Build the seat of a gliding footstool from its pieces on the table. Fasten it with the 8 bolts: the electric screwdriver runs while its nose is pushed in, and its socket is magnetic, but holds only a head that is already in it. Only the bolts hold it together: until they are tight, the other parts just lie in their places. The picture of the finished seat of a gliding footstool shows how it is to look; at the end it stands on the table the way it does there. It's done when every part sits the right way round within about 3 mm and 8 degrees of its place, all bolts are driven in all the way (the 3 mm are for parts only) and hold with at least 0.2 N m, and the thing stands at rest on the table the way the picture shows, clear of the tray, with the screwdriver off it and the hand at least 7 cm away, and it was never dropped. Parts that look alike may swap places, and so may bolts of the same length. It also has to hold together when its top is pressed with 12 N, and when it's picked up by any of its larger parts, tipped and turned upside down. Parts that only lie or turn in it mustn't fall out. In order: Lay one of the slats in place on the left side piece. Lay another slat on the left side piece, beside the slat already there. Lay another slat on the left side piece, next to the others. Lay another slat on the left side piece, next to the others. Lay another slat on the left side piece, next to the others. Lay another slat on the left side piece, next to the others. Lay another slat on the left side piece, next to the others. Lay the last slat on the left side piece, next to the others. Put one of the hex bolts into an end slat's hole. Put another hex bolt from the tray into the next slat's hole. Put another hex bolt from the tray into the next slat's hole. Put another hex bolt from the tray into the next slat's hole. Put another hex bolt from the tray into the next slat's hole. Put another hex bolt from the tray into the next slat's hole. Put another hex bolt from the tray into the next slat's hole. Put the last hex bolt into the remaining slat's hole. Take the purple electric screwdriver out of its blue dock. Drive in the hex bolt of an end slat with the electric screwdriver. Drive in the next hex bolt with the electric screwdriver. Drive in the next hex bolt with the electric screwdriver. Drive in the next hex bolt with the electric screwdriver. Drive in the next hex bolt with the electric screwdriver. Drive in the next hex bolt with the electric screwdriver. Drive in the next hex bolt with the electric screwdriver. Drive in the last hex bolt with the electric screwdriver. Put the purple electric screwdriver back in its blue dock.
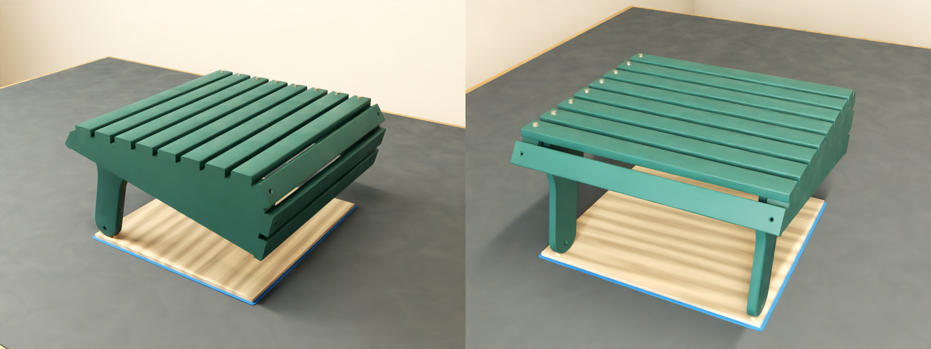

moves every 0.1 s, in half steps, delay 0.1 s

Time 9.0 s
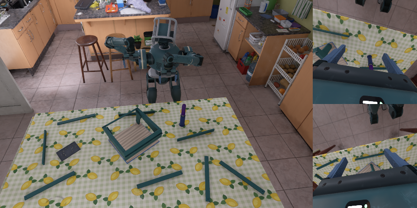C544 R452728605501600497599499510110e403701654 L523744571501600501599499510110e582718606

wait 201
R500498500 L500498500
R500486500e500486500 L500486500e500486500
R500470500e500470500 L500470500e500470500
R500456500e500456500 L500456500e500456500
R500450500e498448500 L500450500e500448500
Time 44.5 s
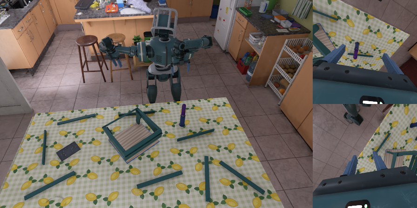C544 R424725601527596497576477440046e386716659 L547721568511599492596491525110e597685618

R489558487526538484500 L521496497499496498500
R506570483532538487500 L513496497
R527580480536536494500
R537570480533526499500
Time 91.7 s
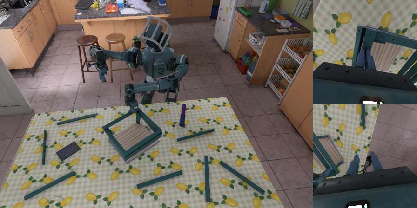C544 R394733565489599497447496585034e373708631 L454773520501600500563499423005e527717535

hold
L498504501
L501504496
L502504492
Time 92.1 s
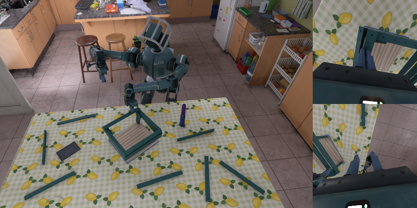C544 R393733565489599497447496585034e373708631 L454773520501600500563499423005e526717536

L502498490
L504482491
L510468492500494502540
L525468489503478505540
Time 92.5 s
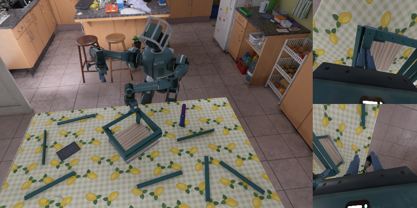C544 R393733565489599498447496585034e373708631 L455771519501600500563499423005e527717536

L545476484506462508540
L565486476508448510540
L576492472508438510540
L578496473510434509533
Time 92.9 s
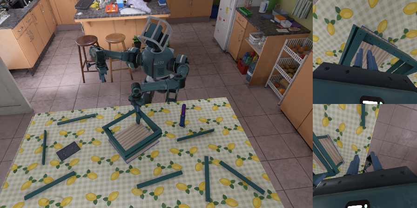C544 R393733565489599497447497585034e373708631 L466767515494600503585507447017e539714533

L578498473512434509500
L580502471512434509500
L585504470513434507500e593502507
L585506468513436507500
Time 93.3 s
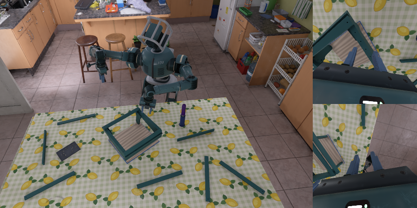C544 R393733565489599497447497585034e373708631 L484767510485599507599516496046e560715531

L583508468511436507500
L581518467513434505500
L579524467513434505500
L577534469513434505500
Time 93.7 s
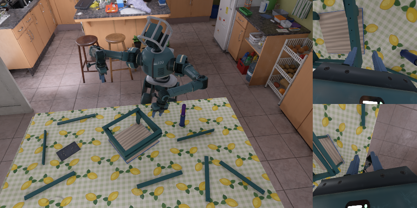C544 R393733565489599497447497585034e373708631 L501769503476597506587518545046e578717534

L577544469513436505500
L577554469513436505500e556520525
L577558469513436505500
L579558471514436503500
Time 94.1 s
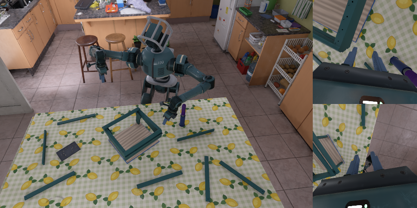C544 R393733565489599497447497585034e373708631 L518779496470595503554515583046e592722539

L581556469514436503500
L579554467511438505500
L579554467511438505500
L577552470511440505500
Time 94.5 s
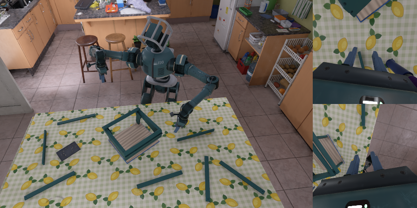C544 R393733565489599497447497585034e373708631 L535792489467594497509506599046e602727545

L569546475509446504500
L554536480508460502500e514504511
L534524485504474501500
L516512493502488500500
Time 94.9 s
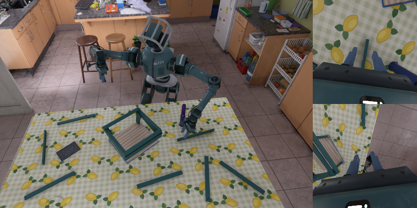C544 R394733565489599497447497585034e373708631 L548800483466594491473499596046e606731549

L504504499500496500500
hold
hold
hold
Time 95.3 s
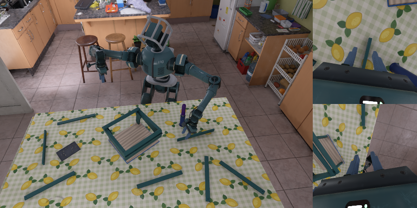C544 R393733565489599497447496585034e372707631 L549801483466594490469499595046e607731549

hold
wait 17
L504500491
L508502475
L512502456
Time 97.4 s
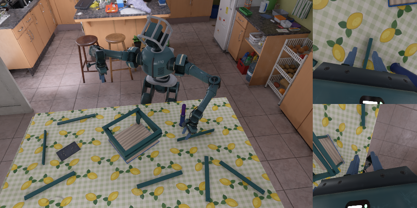C544 R393733565489599497447496585034e373707631 L550801481466594490470499595046e606731549

L517500436
L521500425
L526500424
L523500437
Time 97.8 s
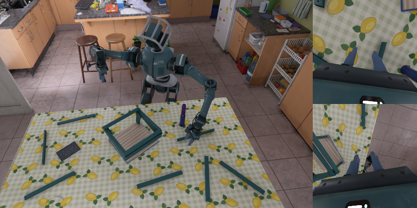C544 R393733565489599497447496585034e373707631 L554802467466594491470499595046e598733542

L514498456
L508498475
hold
L502500499
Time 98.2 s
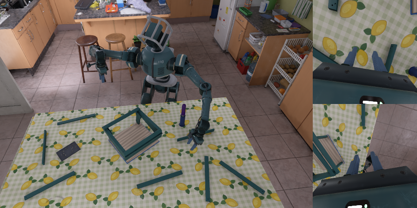C544 R393733565489599497447496585034e373707631 L556801459466594490470499595046e588735537

hold
hold
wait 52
L500500500500500500488
L507502514501500496500
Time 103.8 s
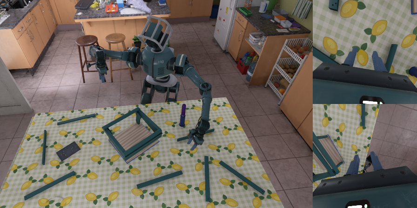C544 R393733565489599497447496585034e373707631 L557801459467594490469499595046e588735537

L517506535504500491500
L530512558506500483500
L540520575507500477500
L548520585508502475500
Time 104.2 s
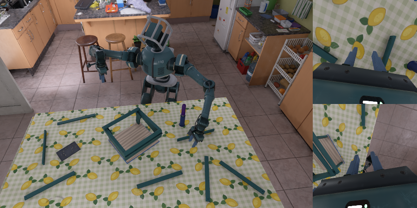C544 R393733565489599497447496585034e373707631 L561803468476597493469500595039e595733541

L549518591510502474500e554480541
L544518586510500476500
L536520576509500479500
L524524557506502485500
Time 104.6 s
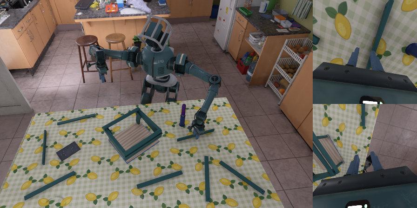C544 R393733565489599498447496585034e372707632 L571808487494600499470500595034e607729550

L511522533
L504524517502500499500
L502526509
L500520502
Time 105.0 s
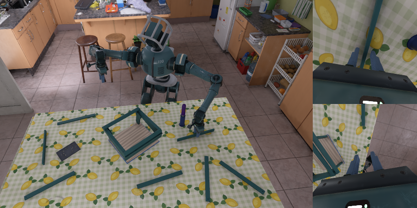C544 R393733565489599497447496585034e372707632 L574813494499600501470499595034e611730553

hold
hold
L500500500500500500466
hold
hold
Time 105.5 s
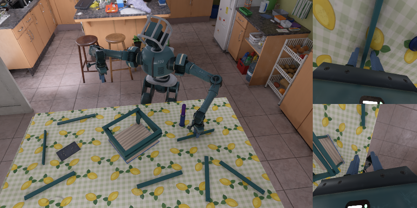C544 R393733565489599497447496585034e372707632 L574815494499600501470499595034e610731553

hold
hold
hold
hold
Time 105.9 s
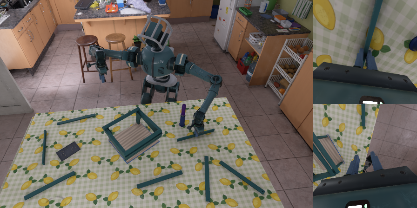C544 R393733565489599497447496585034e372707632 L574815494499600501470499595010e610731553

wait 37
R503500497500498498510 L500494500
R513500489497494493500 L500478500
R526498477495488487500 L496460501
R541496464494478480500 L489442502500498500500
R554496455492472473500 L484430500498494501500
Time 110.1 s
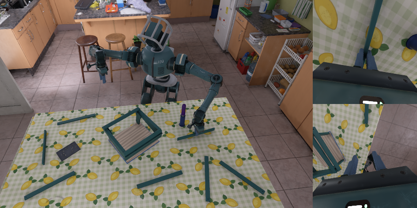C544 R396733562495600495443501582044e373707630 L573810494499600501470499595010e611730554

R561494448489470469500 L478418497497492503500
R566494443485468468500 L472410498497492503500
R569494440482468469500 L464406498497490503500e496472499
R571492442481468469500 L457408498495488505500
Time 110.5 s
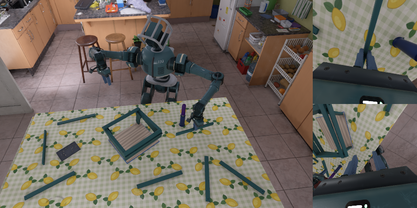C544 R409732551518598489428521566044e374708623 L568793494497600498465500594010e613726555

R570490444479468468500 L449412500494486507500
R568488446476470470500 L441418505494484507500
R568488444474472469500e510514467 L437422506494482507500
R568486444474472471500 L435424506494482509500
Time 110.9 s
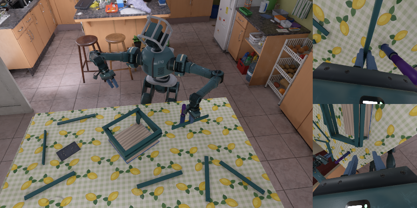C544 R425730538543588482423547543044e376711615 L558773494493600494455503589010e611721554

R568486444472474471500 L433422507493482511500e478466487
R570488444470474470500 L433420507494480509500
R568492444467476472500 L434420509494480509500
R566492443466478472500 L436424510493480511500
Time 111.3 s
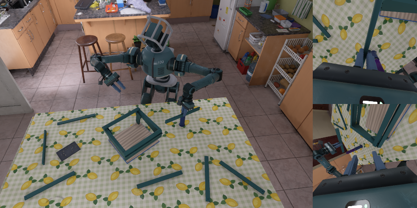C544 R440727525566572476429569515044e379716606 L543756495488598487442504582010e606714551

R564486443465480473500 L429432514493480513500
R562482443465482473500 L419446520494476515500
R560482444463484473500 L412468527494474517500
R557484449465486473500 L408484532493472521500e474476490
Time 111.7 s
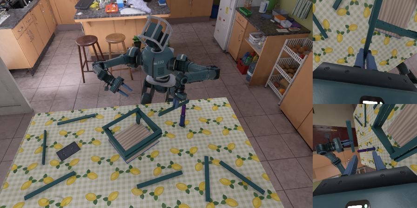C544 R455724513582550473445582484044e385725596 L527741499482596480429501571010e599707548

R551488458468490478500 L408492536493470521500
R545494467475494484500 L409494539495470521500
R539500474488496491500 L409494540497470524500
R537504482 L412494545497472524500
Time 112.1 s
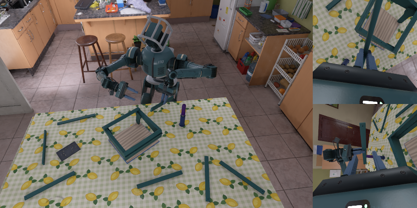C544 R466722503591529471461583461044e392733587 L507739506473592471416492554010e592702545

R531506489 L419494549497474524500e461476491
R522506493 L428496545497476522500
R511504496 L445496533500482518500
L464496521501488513500
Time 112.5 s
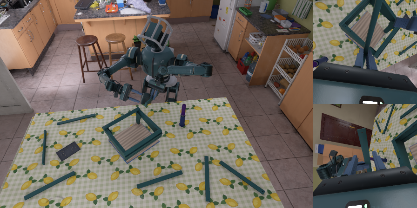C544 R473723500592528471462583459044e396734584 L489738516465585462409478536010e583698542

R500500500 L485498511
L495500503500500502500
hold
hold
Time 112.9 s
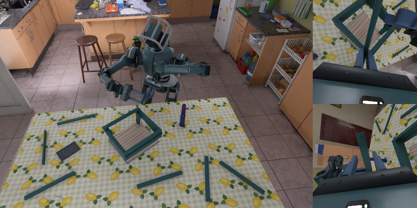C544 R473723500592528471462583459044e396734583 L484737519462583460409473531010e581697542

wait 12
R502500499
R513504495500502500500
R525508491
R528510492
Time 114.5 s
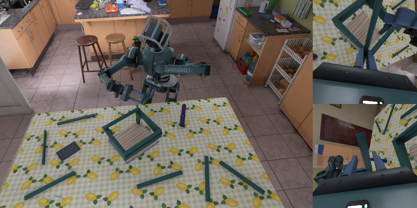C544 R474723499591528471462583460044e397734583 L484737519461583460409473532010e581697542

R526508494502502499500
R522508495
R517506496500500500500
R509504496
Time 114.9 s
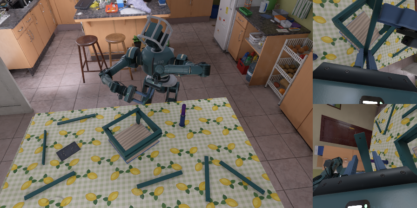C544 R480725498591527470462584461044e399734581 L484737519461583460409473532010e581697542

hold
R500500500
R500500502500500500460
R500500502500500500460
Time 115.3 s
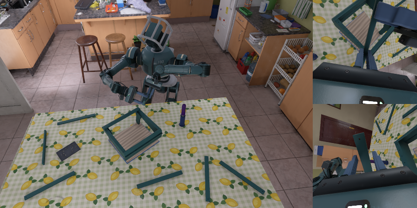C544 R481726497591527470462584460044e400735580 L484737519461583461409473532010e581697542

R500500500500500500460
hold
hold
hold
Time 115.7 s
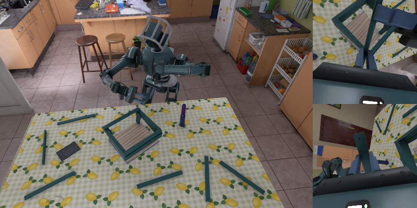C544 R481726498591527470462584460026e400735580 L484737519461583461409473532010e581697542

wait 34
L500500500500500500524
hold
hold
hold
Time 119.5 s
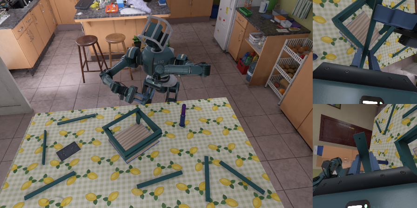C544 R481726497591528470462583460025e400735580 L484737519461583461409473531025e581697542

hold
hold
R499504498 L503494503
R494514492 L508480508
R489516493494496507500 L513464513
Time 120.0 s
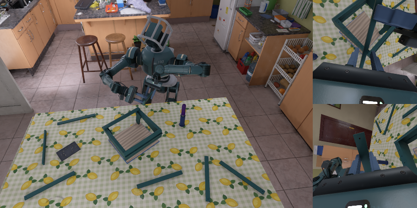C544 R481726497591528470462583460025e400735580 L484737519461583461409473531034e581697542

R489506502483488519500 L520450521
R488492509474480531500 L537452519502494499500
R486484515466474539500 L560472506511486496500e535492525
R486484515463470545500 L578492491518478494500
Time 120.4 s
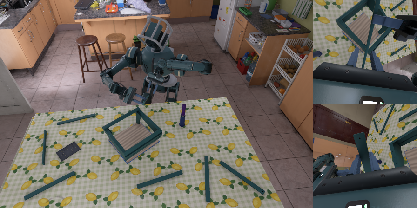C544 R479727497589536474455573448025e402732579 L489727523462584460408473530034e585694545

R484490515463466545500 L590504484521474490500
R482502514465462543500 L593510480521472490500
R480520514465460543500 L589512479519472490500
R479532512467458544500 L587512479517472488500
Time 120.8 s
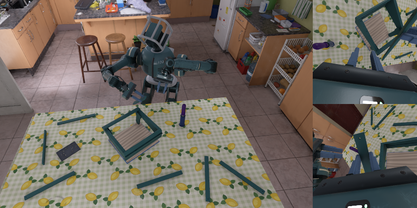C544 R476725501579559483454538419025e406722577 L508727519474591467403475509034e595697549

R478536513470458542500 L585514480517470488500
R478536513472456543500 L580514482515470489500e525508516
R478538513476454544500 L574512482513474489500
R476544513478452542500 L563508486510478490500
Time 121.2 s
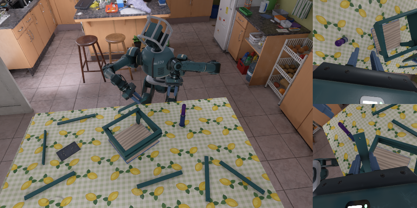C544 R472732504560579489477504403025e409718576 L527731515488596475403484484034e601700553

R478558513480450543500 L545506492508484492500
R476570515484448543500 L528502496505490495500
R476572513488448542500e513498495
R477574511492448543500
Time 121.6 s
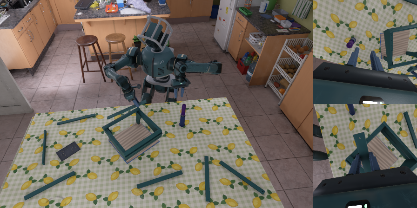C544 R468745508535594494517487402025e412717574 L537732512496598480405490471034e604702554

R475574511494448542500
R477570511498452536500
R484560509500464529500 L500500500
R490550506500480518500
